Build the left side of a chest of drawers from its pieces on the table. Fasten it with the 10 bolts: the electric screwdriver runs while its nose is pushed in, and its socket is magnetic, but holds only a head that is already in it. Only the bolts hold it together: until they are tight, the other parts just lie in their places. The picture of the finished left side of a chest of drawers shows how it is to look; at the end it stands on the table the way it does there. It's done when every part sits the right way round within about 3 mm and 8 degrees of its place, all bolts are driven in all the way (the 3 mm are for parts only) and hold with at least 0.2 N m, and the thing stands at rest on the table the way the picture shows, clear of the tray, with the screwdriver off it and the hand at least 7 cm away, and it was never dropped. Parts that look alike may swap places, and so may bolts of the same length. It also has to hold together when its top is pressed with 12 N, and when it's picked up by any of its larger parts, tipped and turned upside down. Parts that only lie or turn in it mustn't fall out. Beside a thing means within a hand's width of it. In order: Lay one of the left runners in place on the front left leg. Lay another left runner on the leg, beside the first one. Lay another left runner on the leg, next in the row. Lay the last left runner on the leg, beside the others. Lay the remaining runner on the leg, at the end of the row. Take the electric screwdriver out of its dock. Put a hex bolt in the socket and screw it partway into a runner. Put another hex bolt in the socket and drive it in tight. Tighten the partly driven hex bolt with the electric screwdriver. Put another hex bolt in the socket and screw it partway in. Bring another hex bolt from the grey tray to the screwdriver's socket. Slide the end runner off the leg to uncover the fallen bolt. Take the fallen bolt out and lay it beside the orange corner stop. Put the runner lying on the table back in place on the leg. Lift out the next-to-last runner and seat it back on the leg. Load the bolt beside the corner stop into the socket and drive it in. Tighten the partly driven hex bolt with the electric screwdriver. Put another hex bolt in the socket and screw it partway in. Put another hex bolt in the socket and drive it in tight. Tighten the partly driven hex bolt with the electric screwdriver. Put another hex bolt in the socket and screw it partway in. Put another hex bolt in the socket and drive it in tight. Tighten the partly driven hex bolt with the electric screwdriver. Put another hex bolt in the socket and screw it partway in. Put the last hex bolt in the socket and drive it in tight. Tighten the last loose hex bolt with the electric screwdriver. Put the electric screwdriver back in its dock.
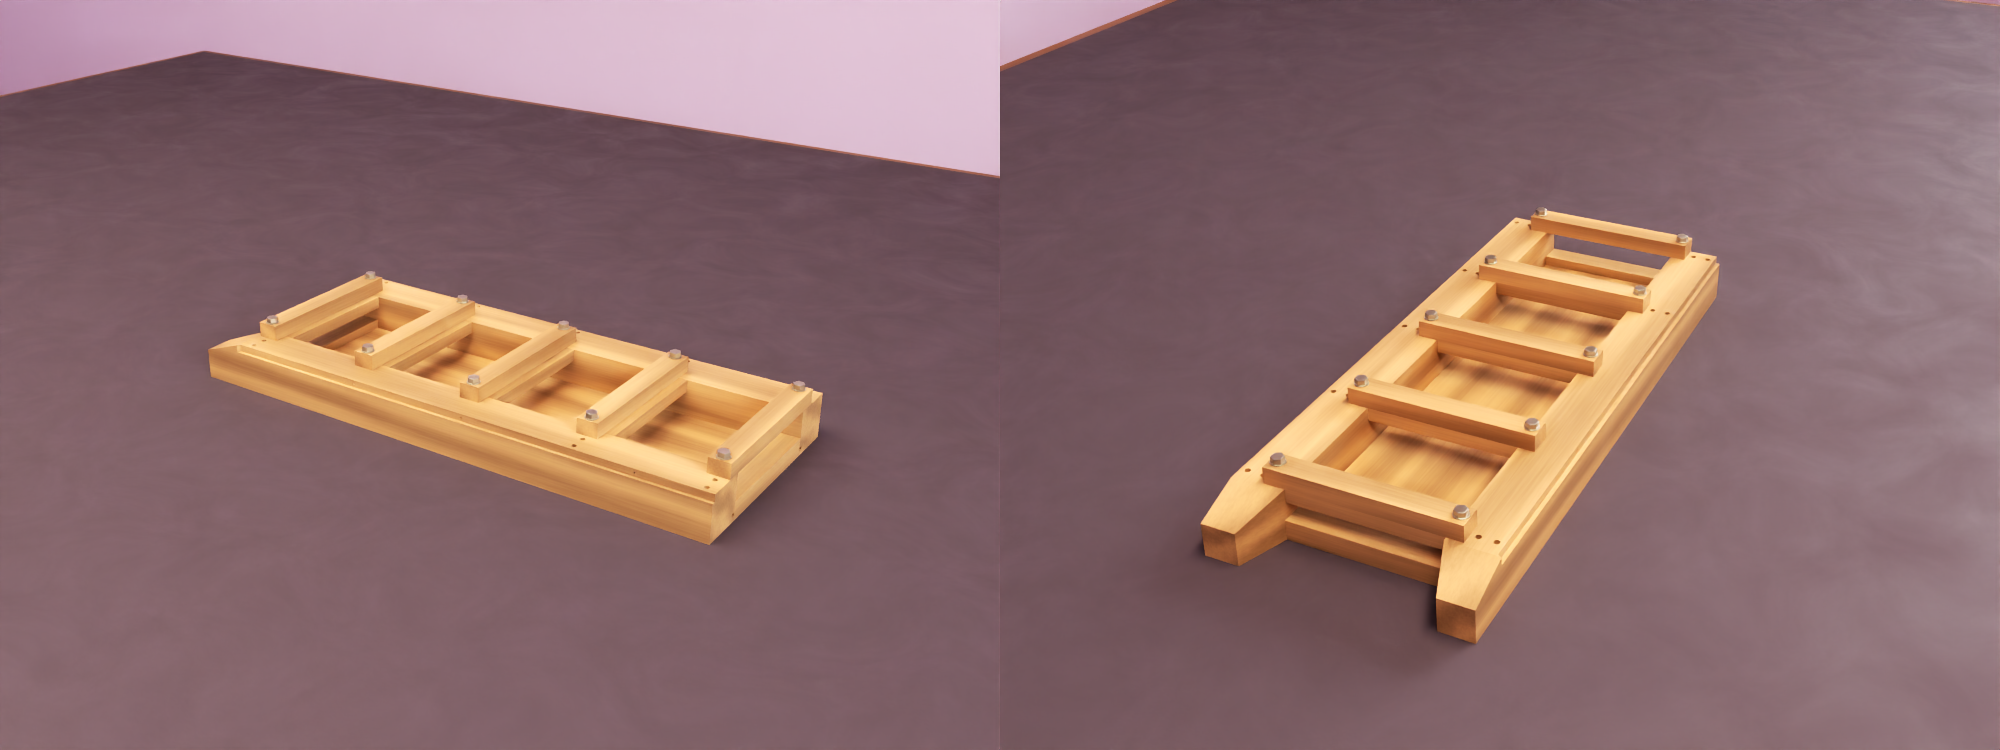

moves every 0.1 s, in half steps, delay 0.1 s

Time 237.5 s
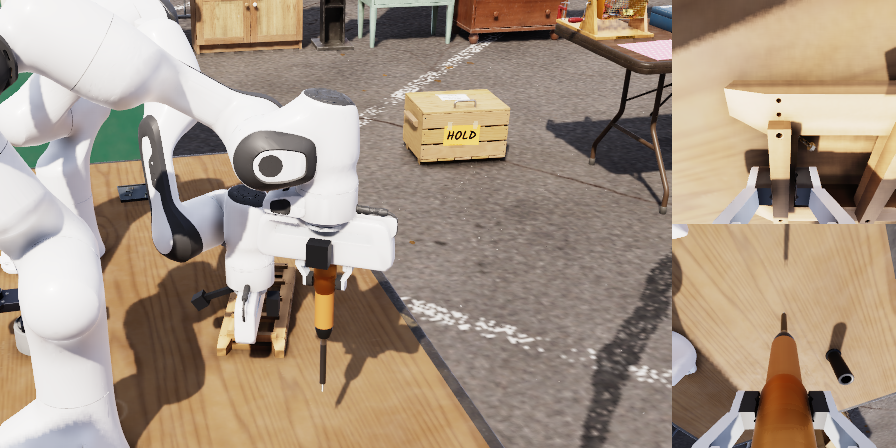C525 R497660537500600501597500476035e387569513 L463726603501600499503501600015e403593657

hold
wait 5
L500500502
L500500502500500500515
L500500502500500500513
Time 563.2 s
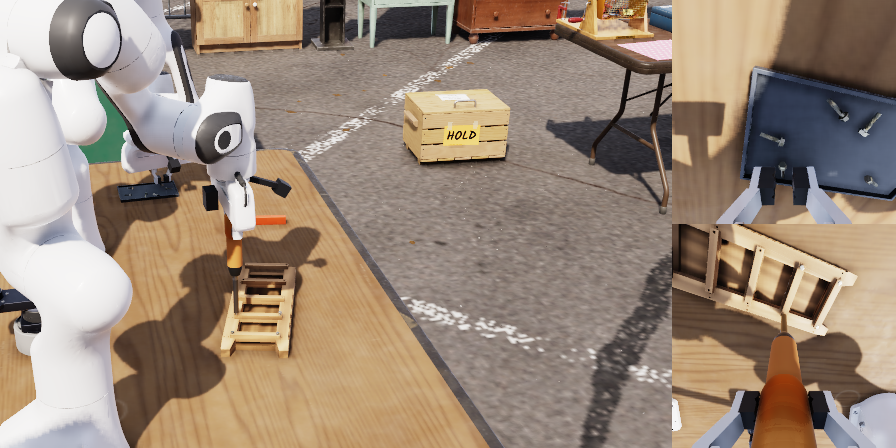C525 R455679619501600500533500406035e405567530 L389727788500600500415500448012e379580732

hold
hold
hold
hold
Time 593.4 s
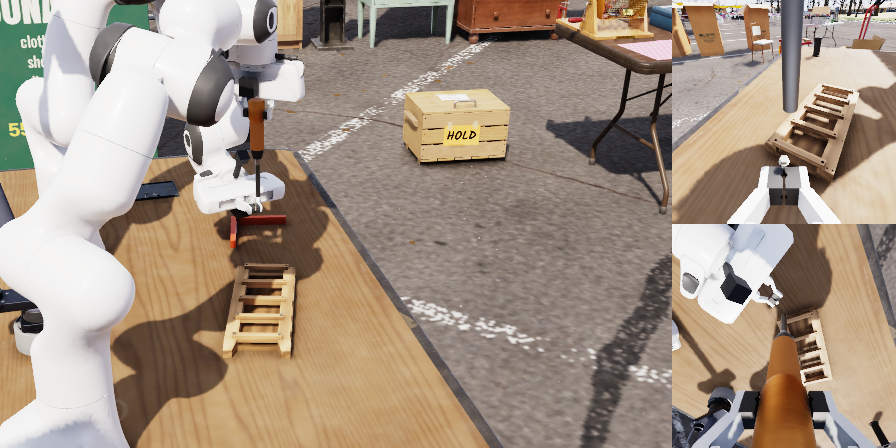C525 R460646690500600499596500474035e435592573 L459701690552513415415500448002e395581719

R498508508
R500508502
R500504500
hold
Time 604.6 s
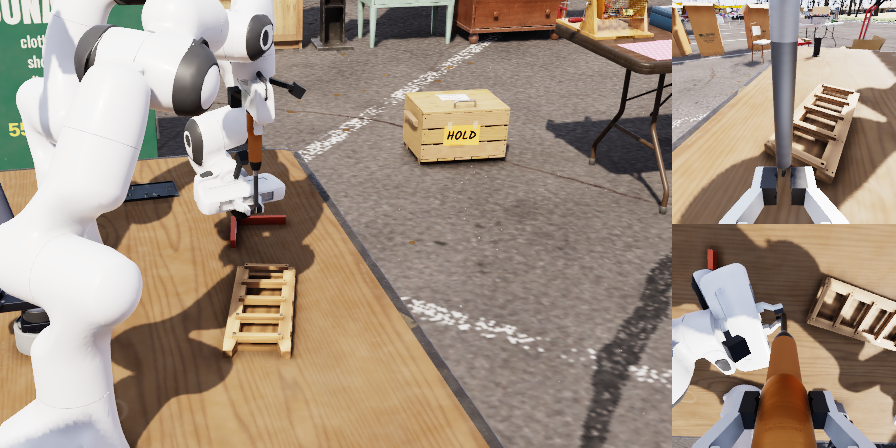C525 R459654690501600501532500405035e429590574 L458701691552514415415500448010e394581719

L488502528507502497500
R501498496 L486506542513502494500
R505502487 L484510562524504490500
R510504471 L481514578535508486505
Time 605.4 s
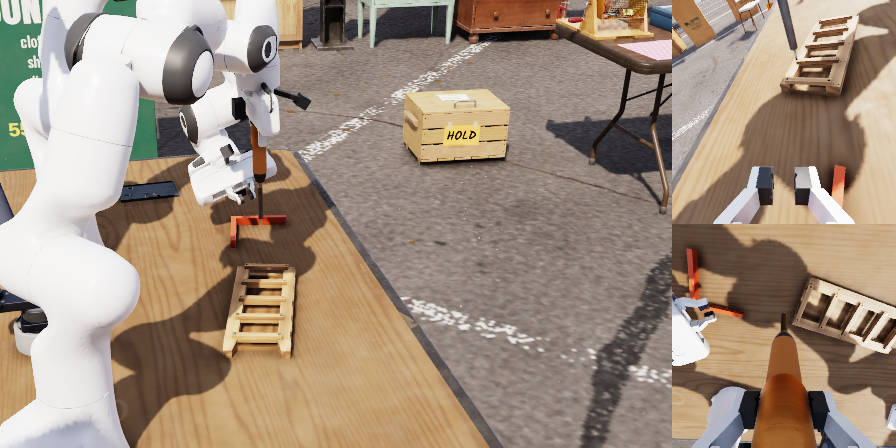C525 R463658675501600501533501405035e428581562 L450706720547542422413536467015e387578721

R533520403 L466518591554524484500
R531520402 L462516590552526486500
R529520402 L456518589551528488500
R528520406 L451518586551532488500
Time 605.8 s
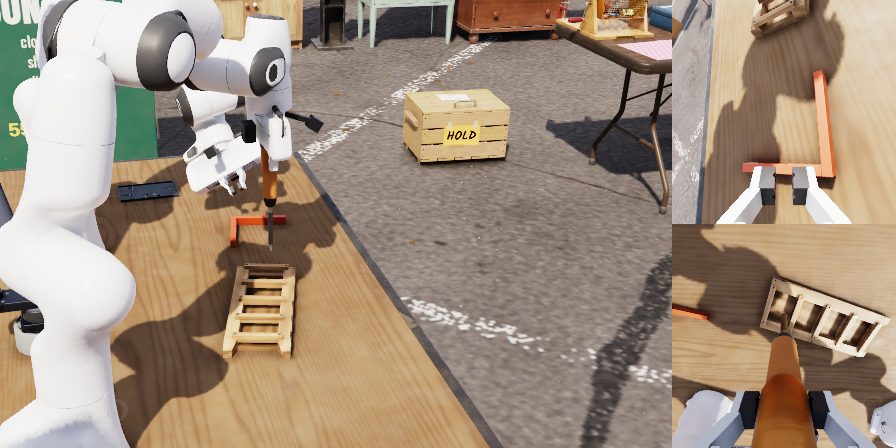C525 R470663654501600502532501405035e423573550 L442710739539565435415553501012e384576721

R527522412 L445516583551534489500
R523526423 L440516578548536493500
R517526442 L435518575546538495500
R510526461 L431518570545540497500
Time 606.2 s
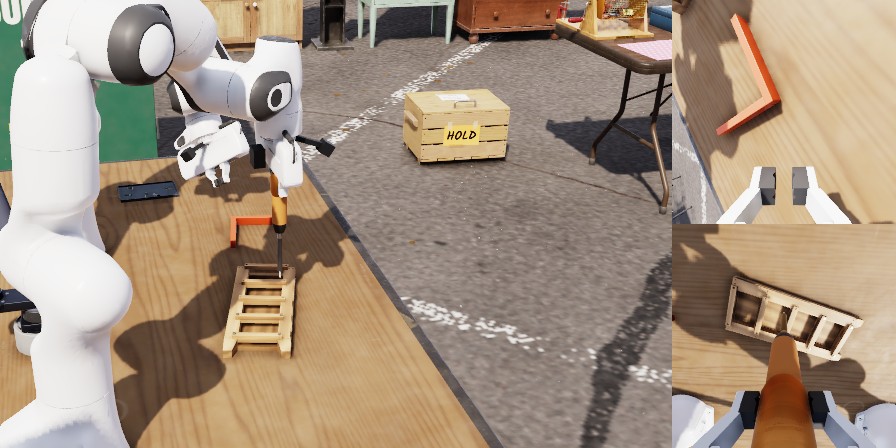C525 R475669638501600501532501405035e419570542 L429714756529583452425551542012e380575721

R504524478 L428516570545540500500
R502520490 L426514565542542502500
R502514498 L421516560540544504500
R502508500 L418516555539546508500
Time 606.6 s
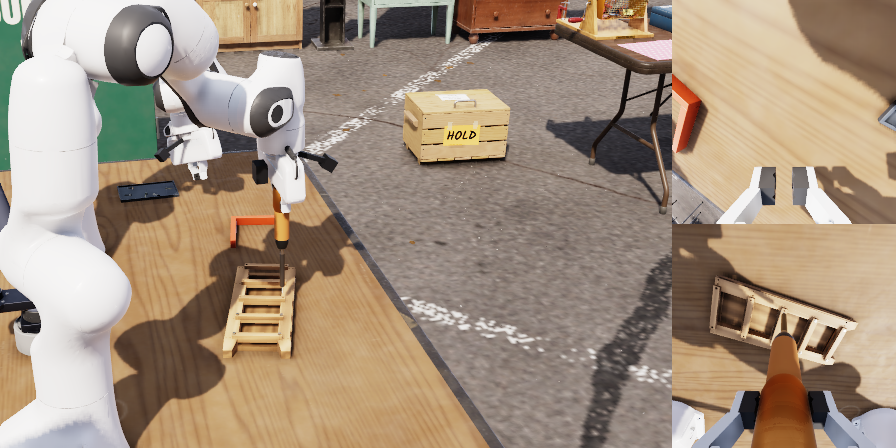C525 R476673635501600501532501405035e420570542 L413717771517595472444532577012e378574721

L416514553537546509500
L421516548535542511500
L431522540528536512500
L446528528522530510500
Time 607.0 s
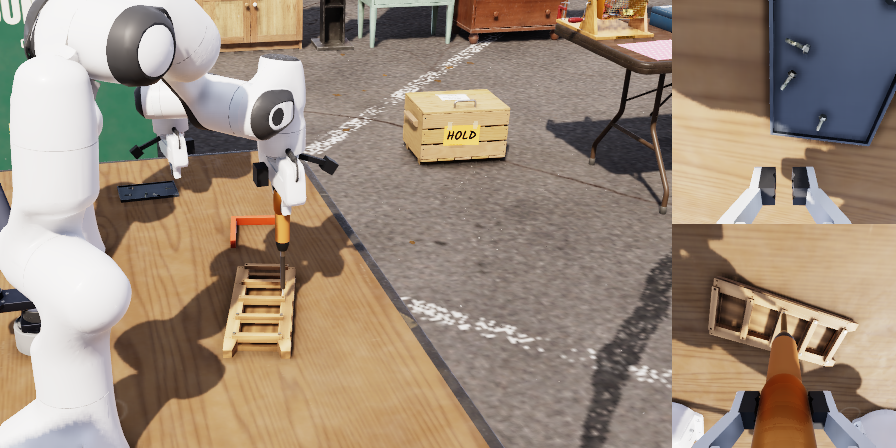C525 R476674635501600501532501405035e420571543 L396720781504600493471508595012e377575724

L464530519515520507500
L480530510507510505500
L491524504504504503500
L496516499
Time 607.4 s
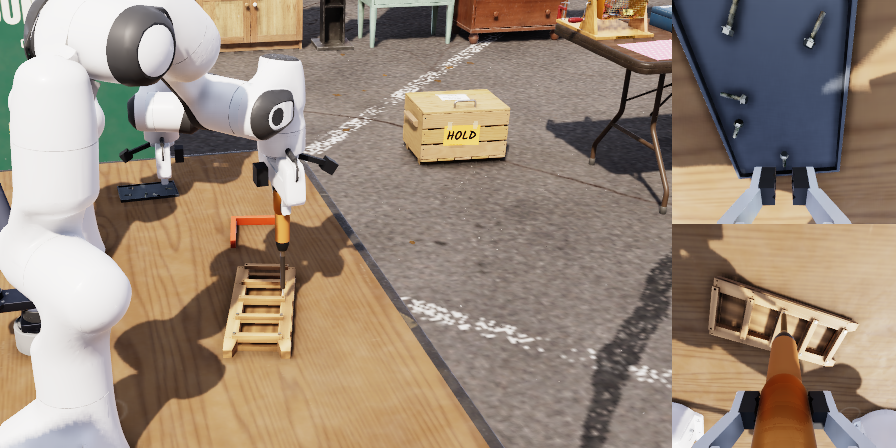C525 R476674635501600501532500405035e420571543 L391726784500600500481500598012e380579730

hold
hold
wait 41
L500502500
R502502500 L500506500
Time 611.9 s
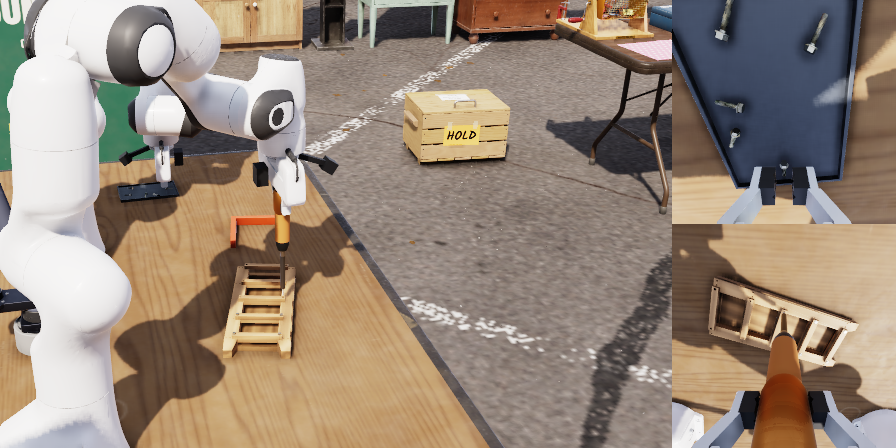C525 R476674635501600501532500405035e420571543 L391727784500600500480500598012e380579731

R502504500 L500510500
R500504500 L500510500
R500500500 L500508500
R500502500 L500506500
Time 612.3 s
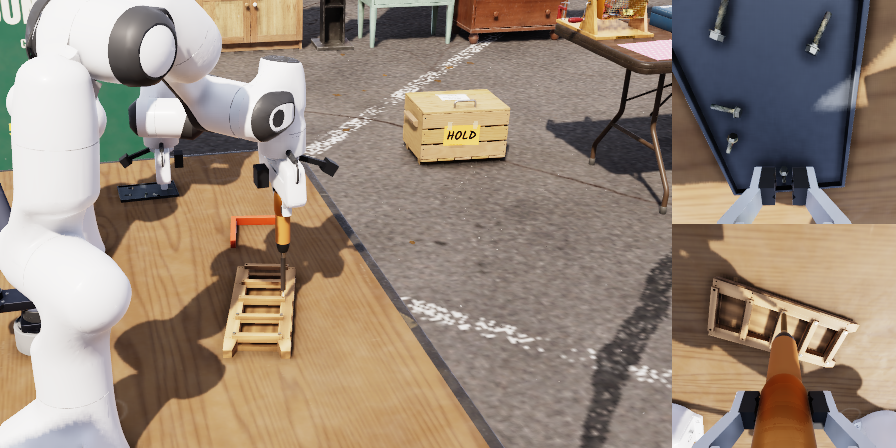C525 R476675635501600501532501405035e421571543 L391729784500600500480500598012e381581733

R500504500 L500506500
R500504500 L500504500
R500504500 L500502500
L500502500
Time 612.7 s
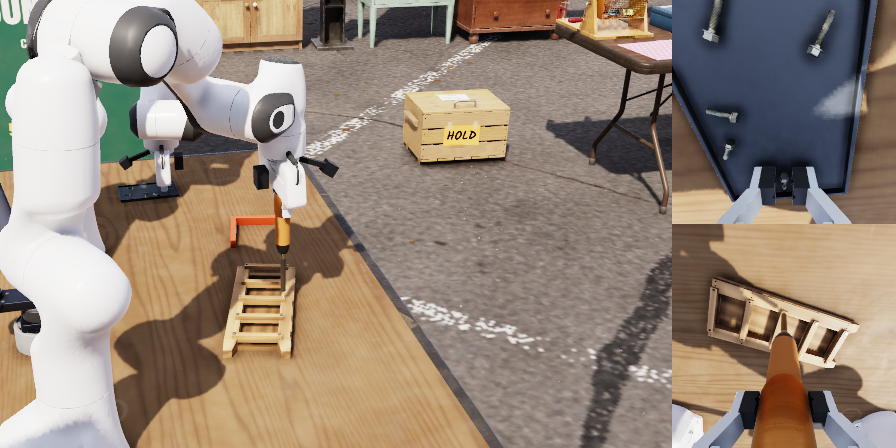C525 R476676635501600501532500405035e421571544 L391730784500600500480500598012e381581733

L500502500500500500489
R500498500
hold
hold
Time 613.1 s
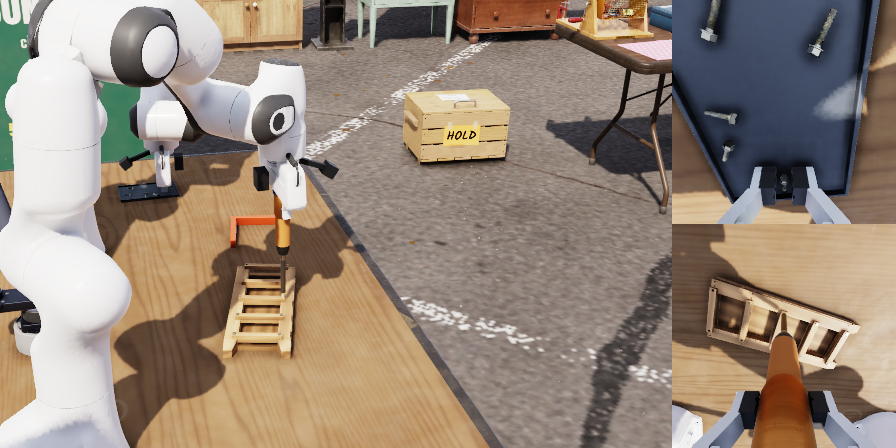C525 R476676635501600501532500405035e421571544 L391730784500600500480500598006e381581734

hold
L500498500
L500496500
L498496500
L494496499
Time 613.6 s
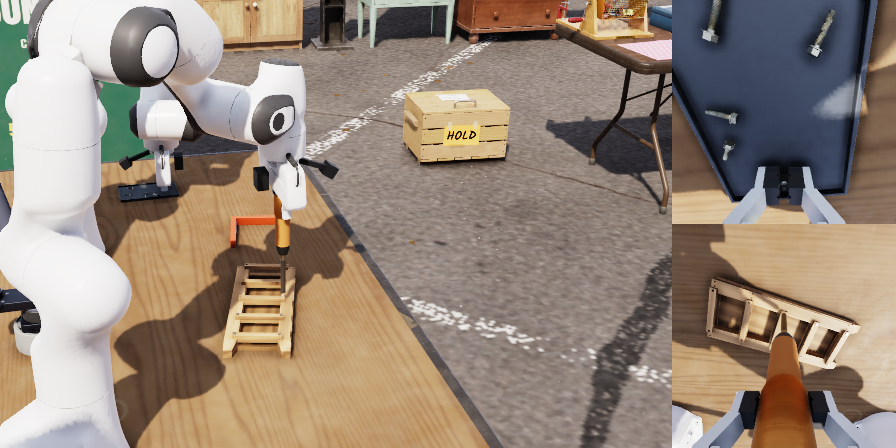C525 R476676635501600501532500405035e421571544 L391729784500600500480500598006e381581733

L492498498
L490500498
L493502497
L496502499
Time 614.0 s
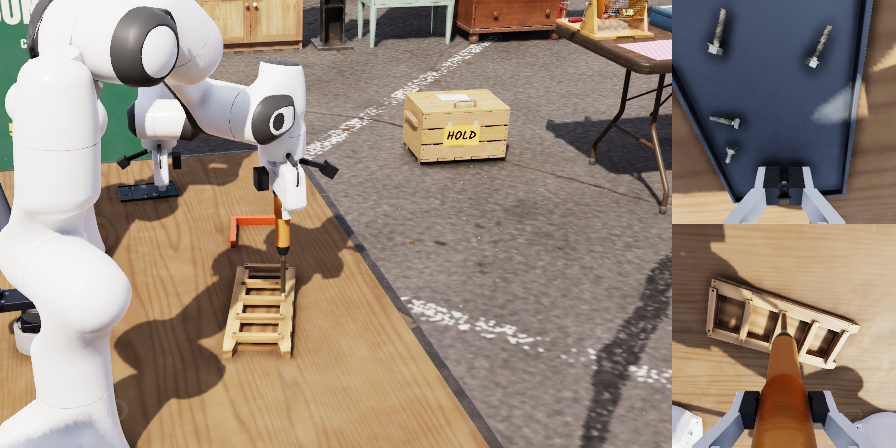C525 R476676635501600501532500405035e421571544 L389729783500600500480500598006e380581733

L498502500
L498504500
hold
L500502500500500502514
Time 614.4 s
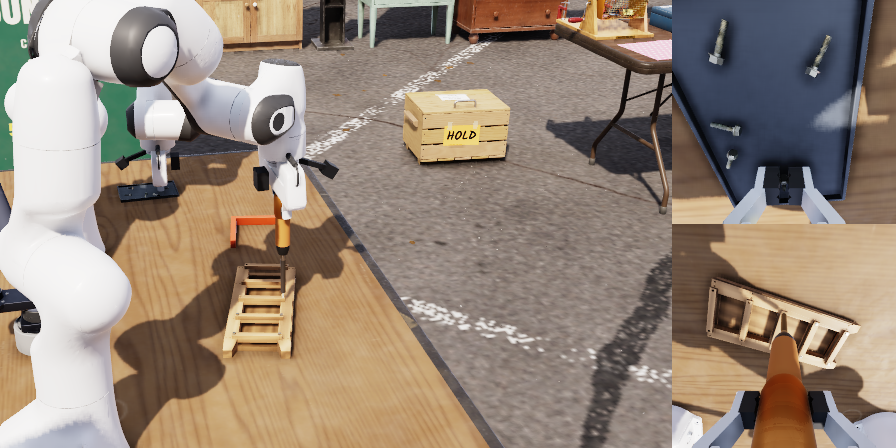C525 R476676635501600501532500405035e421571544 L389730783500600500481500598006e380581734

L500500500500500500506
L500500498500500500500
hold
hold
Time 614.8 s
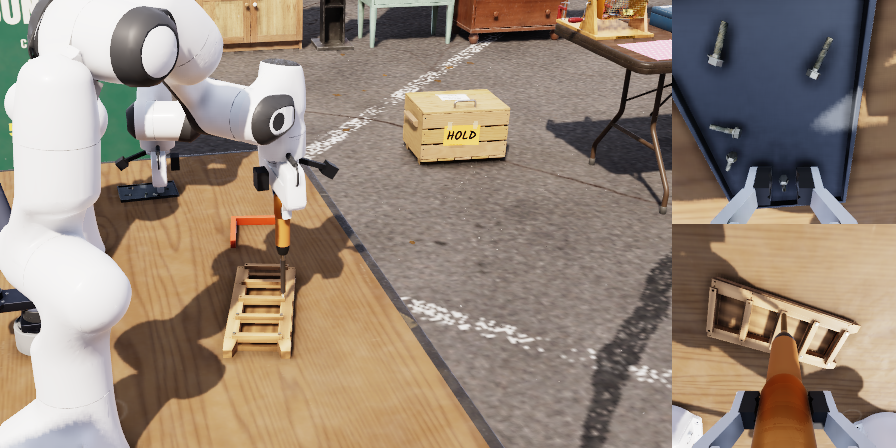C525 R476676635501600501532501405035e421571544 L389730783500600500480500598012e380581734

hold
L500498500
L500494500
L500490500
L500488500
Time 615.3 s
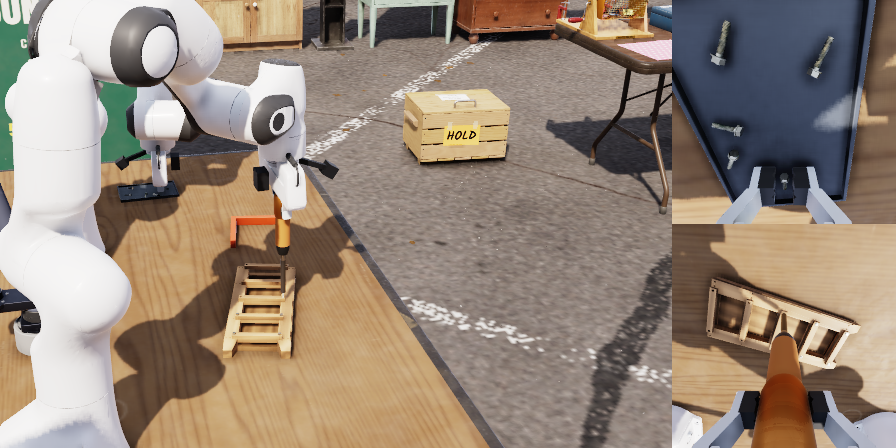C525 R476676635501600501532500405035e421571544 L389729783500600500480500598012e380580733

L502486502500500500503
L512488502
L520494504500500500496
L524498505
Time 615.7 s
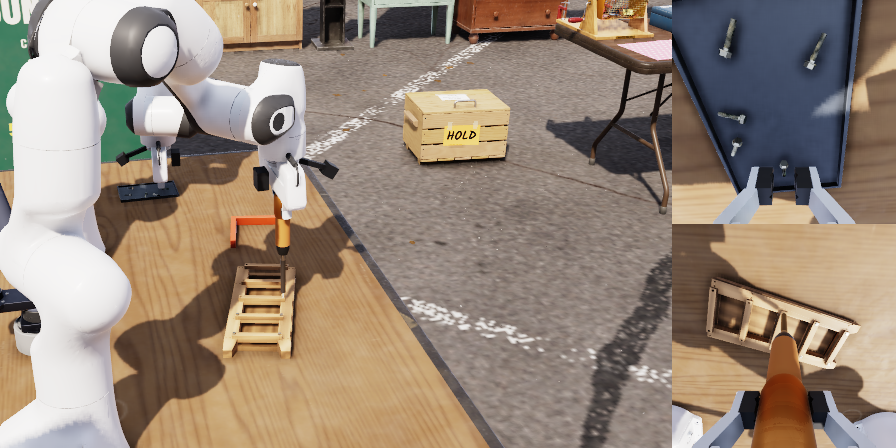C525 R476676635501600501532501405035e421571544 L390727783500600500480500598015e380579730

L520500504
L512500502
hold
hold
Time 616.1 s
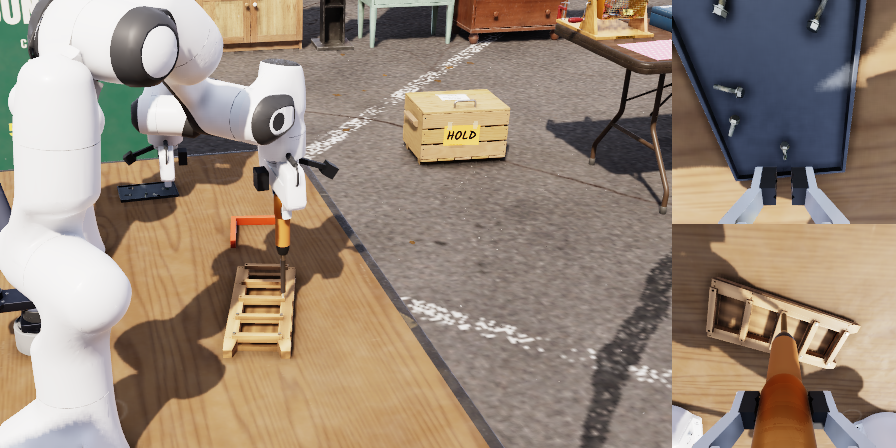C525 R476676635501600501532501405035e421571544 L393727784500600500480500598010e381579730

hold
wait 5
Le455496520
hold
hold
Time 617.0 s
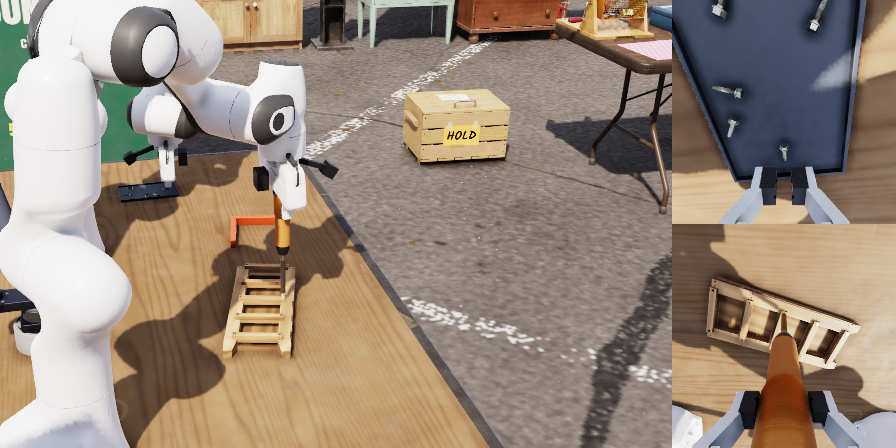C525 R476676635501600501532500405035e421571544 L393727784499600500480500598010e377579732

L502498500
R500498500
hold
hold
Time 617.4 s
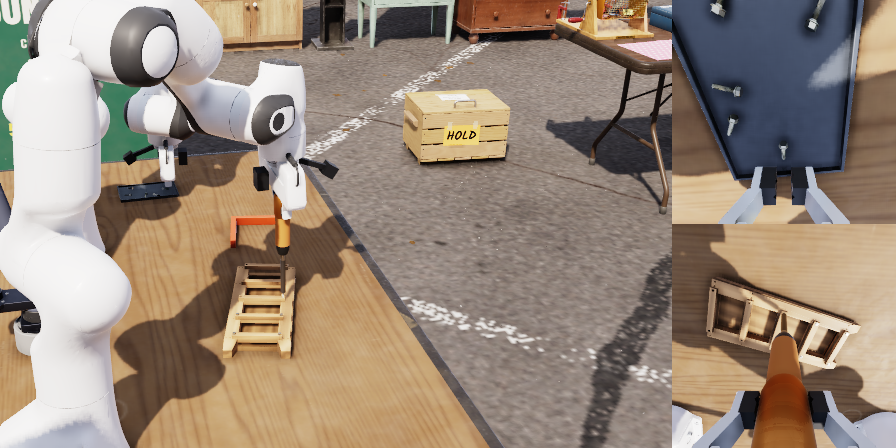C525 R476676635501600501532501405035e421571544 L393726784500600500480500598010e376579733

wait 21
L500502500
R500502498 L500508500
R500504498 L498514500500498500500
R500506500 L498512498
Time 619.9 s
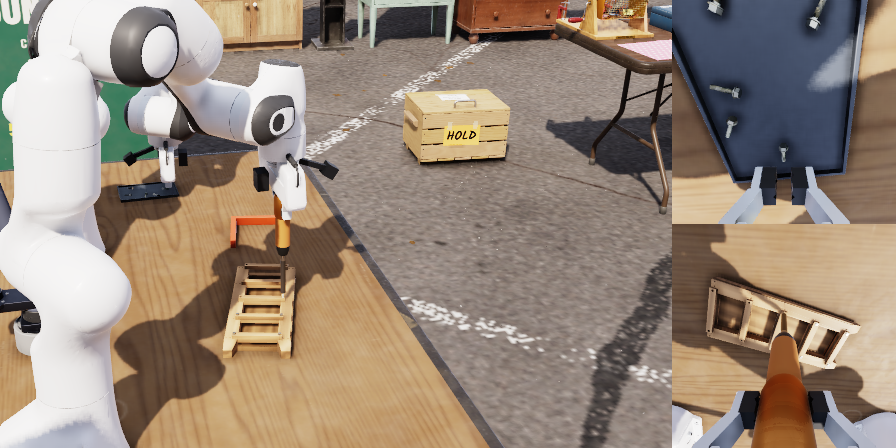C525 R476677635501600501532501405035e421571544 L393728784500600500480500598010e376580734

R500504500 L500510500
R500506500 L502508500
R500508500 L500506500
R500512500 L500504500
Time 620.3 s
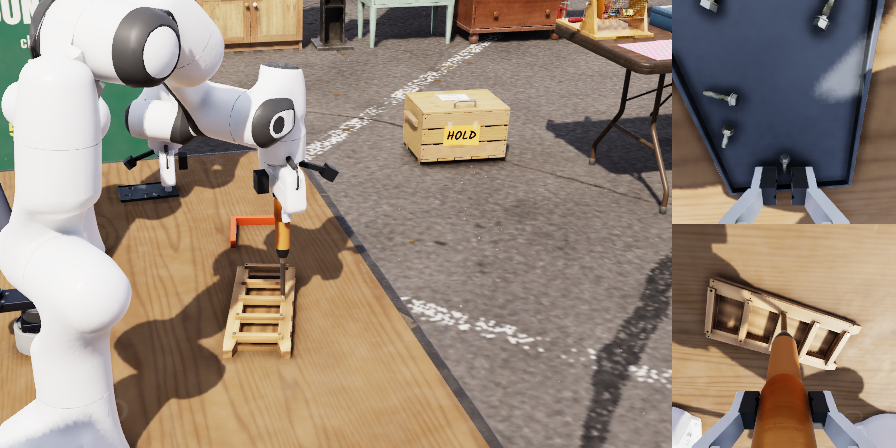C525 R476678635500600501532501405035e422571544 L393730784500600500480500598010e377581736

R500512500
L500502500
L500502500
R498510498
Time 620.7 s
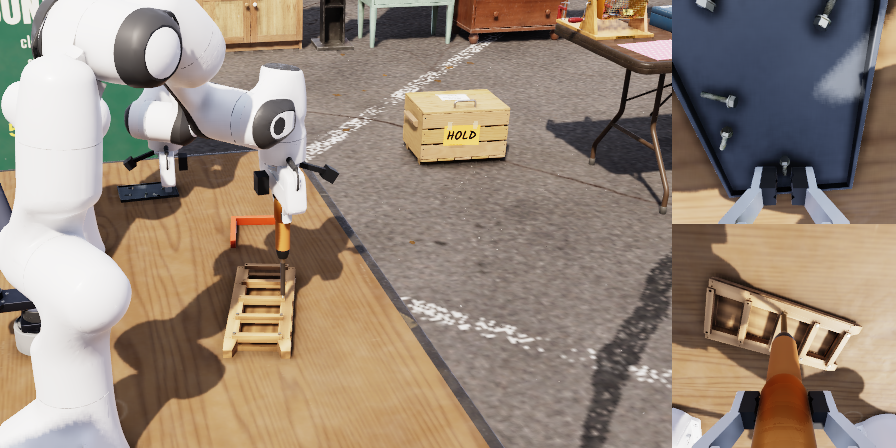C525 R476678635500600500532500405035e422571545 L393730784500600500480500598010e377582736

L500502500
hold
L500502500
R500510500
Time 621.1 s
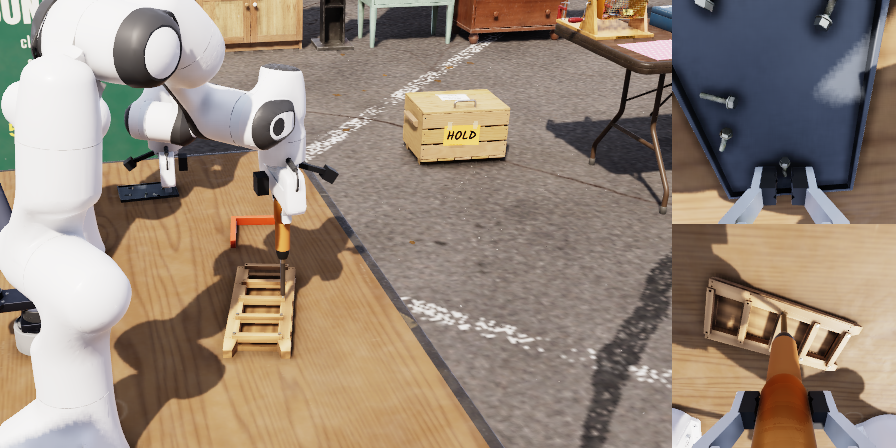C525 R476678635501600501532501405035e422571544 L393730784500600500480500598010e377582736

hold
hold
hold
hold
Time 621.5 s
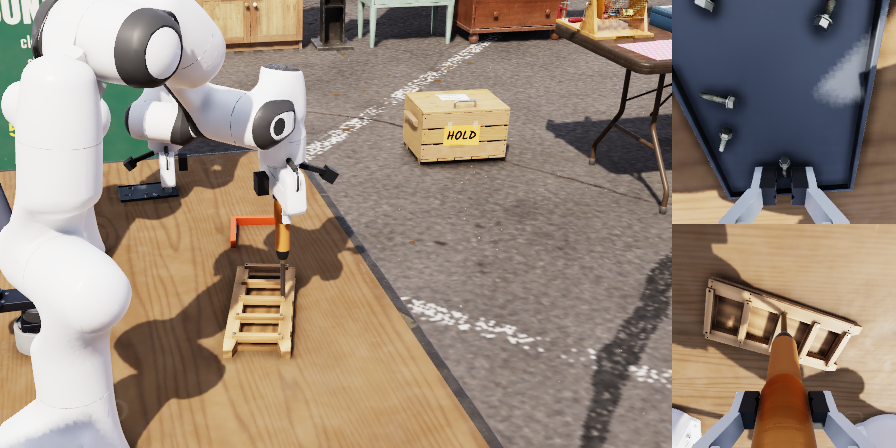C525 R476678635500600500532500405035e422572545 L393730784500600500480500598010e377582736

hold
hold
R500510498
hold
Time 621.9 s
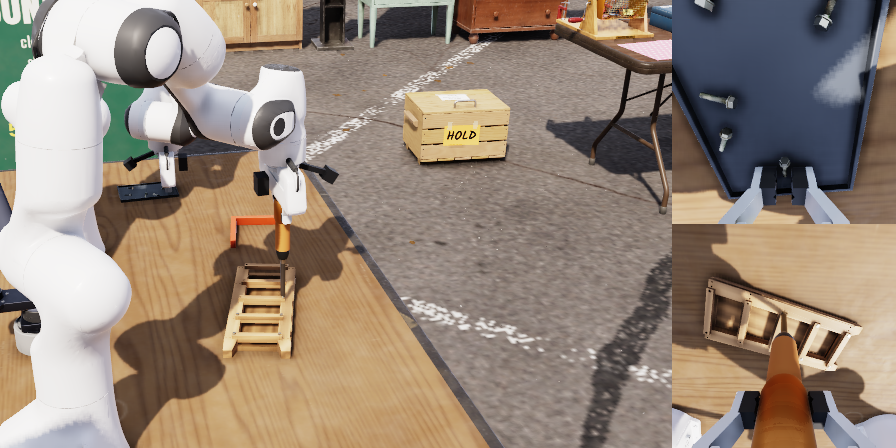C525 R476679635500600501532500405035e422572545 L393730784500600500480500598010e377582736

hold
hold
hold
R498502500
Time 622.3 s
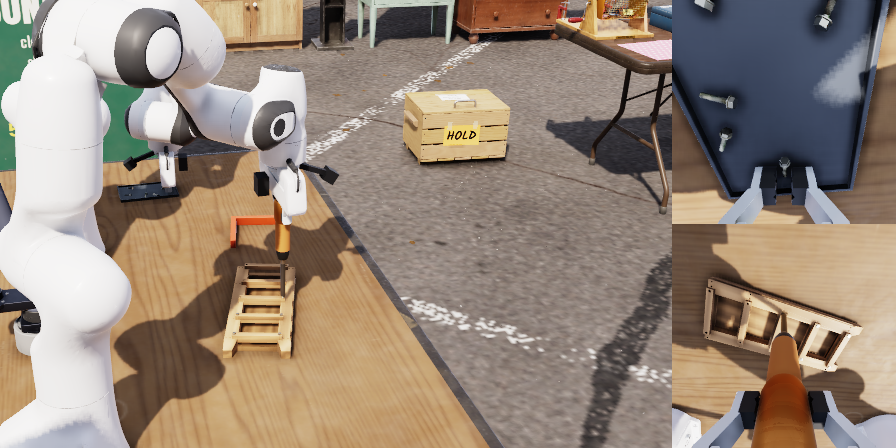C525 R476679635500600501532501405035e422572545 L393730784500600500480500598010e377582736

R498498500
hold
R500502498
hold
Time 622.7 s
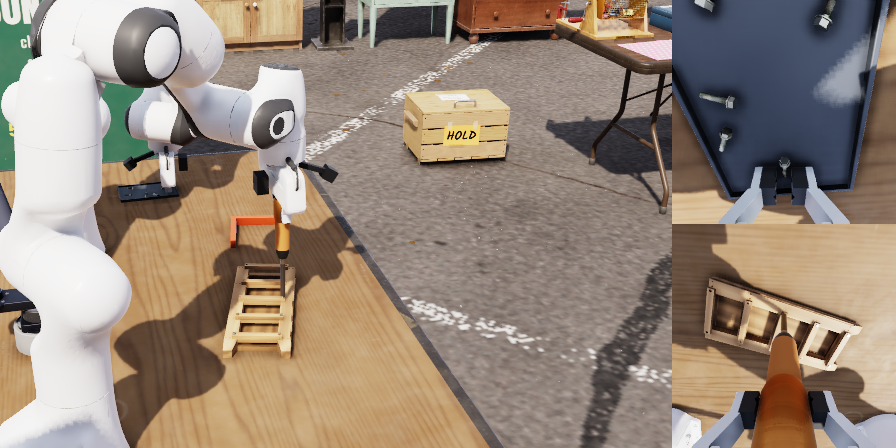C525 R476678635501600501532500405035e422571544 L393730784500600500480500598010e377582736

hold
Le482502511
hold
hold
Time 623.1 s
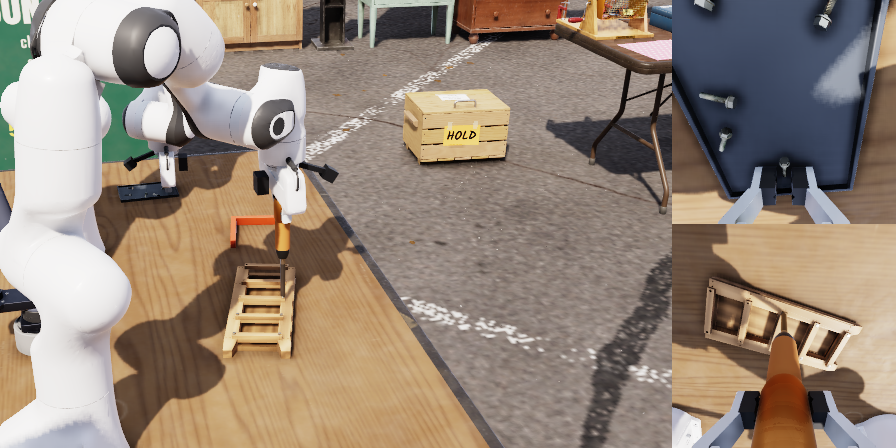C525 R476678635501600501532501405035e422571544 L393730784500600500479500598010e375582737

R500502500 L500504500
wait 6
R500504500 L500502500
R500508500 L500498500
R500510500
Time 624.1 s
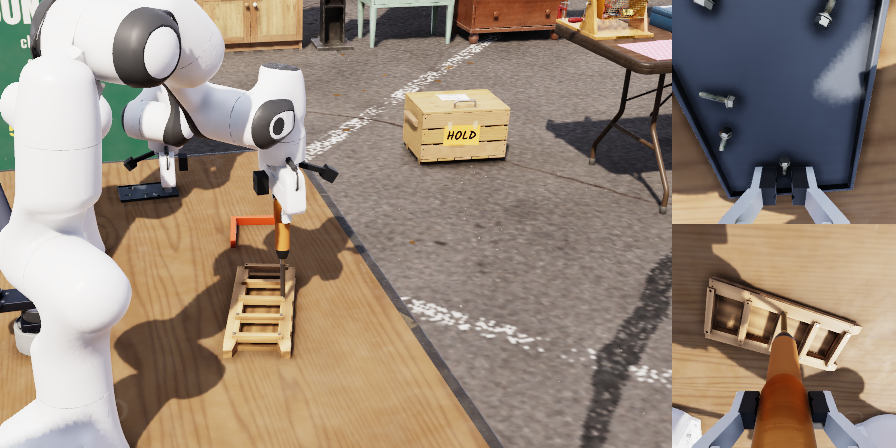C525 R476678635501600501532501405035e422571544 L393730784500600500480500598010e375581737

hold
hold
hold
hold
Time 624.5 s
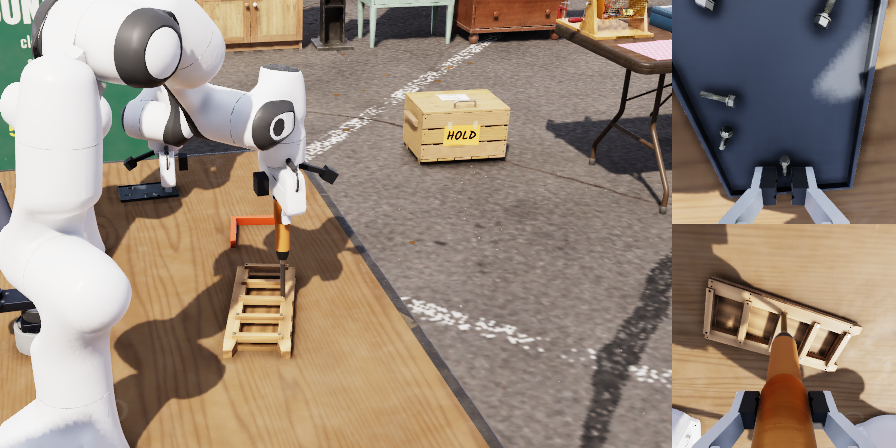C525 R476679635501600501532500405035e422571545 L393730784500600500480500598010e375581737

hold
hold
R500508500
hold
